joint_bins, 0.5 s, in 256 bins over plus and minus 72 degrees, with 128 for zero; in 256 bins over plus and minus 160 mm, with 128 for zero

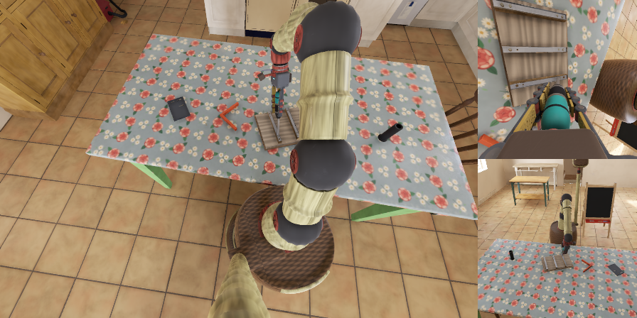R joints 18 24 26 80 -6 75 81, 512 -185 913, -44 4 -90, -89 9 44, 34. Torso joints 154. Base. Camera 34 171 1623, 38 -13 -91, -31 -95 0

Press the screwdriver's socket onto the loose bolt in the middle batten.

128 127 126 127 128 132 128 0 128 128 128 128
